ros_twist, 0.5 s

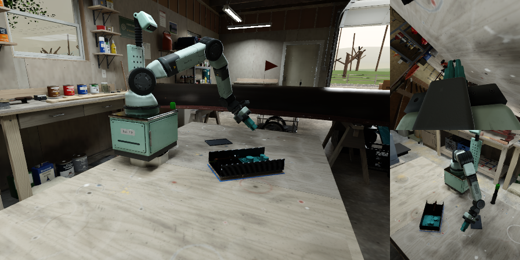R 430 418 117, 74 2 -67, -60 47 -64, 6. Camera 613 -800 418, -40 88 -26, 91 42 1

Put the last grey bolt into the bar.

twist: {linear: {x: 0.069, y: -0.049, z: -0.001}, angular: {x: -0.56, y: 0.06, z: 0.86}}
gripper: {position: 0.000}
